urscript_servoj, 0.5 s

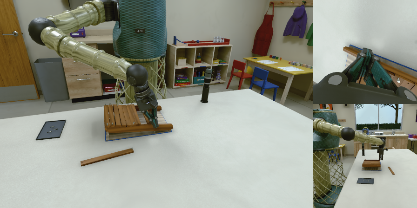R joints 80 26 79 90 93 61 -129, 748 57 70, -7 31 -95, 17 -93 -31, 0. Torso joints 723. Base. Camera 1463 4 517, -89 8 -45, 8 100 2
servoj([1.3940, 0.4611, 1.3811, 1.5733, 1.6238, 1.0589, -2.2560])
rq_move(255)
set_torso([0.723])
set_base([0.000, 0.000, 0.0000])

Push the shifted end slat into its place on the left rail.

servoj([1.3857, 0.4625, 1.3662, 1.5645, 1.6027, 1.0546, -2.2673])
rq_move(254)
set_torso([0.722])
set_base([0.000, 0.000, -0.0001])
